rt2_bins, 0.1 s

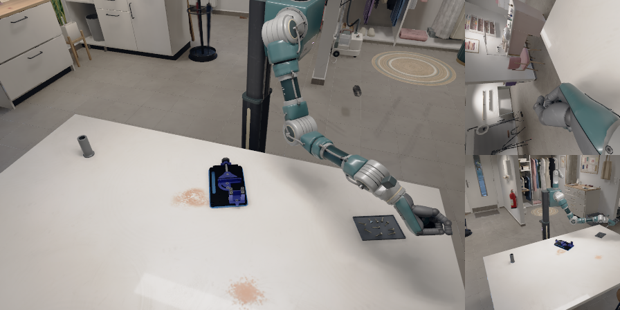R 713 -452 250, 95 28 14, 30 -68 -67, 0, tips 36 66 101, 20 39 67, 5 36 70, -9 31 68, -22 31 68. Base. Camera 486 -1130 886, -40 63 -66, 84 54 0

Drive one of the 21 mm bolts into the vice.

0 128 121 115 141 130 127 255 128 128 128 128 128 128 128 128 128 128 128 128 128 128 128 128 128 128
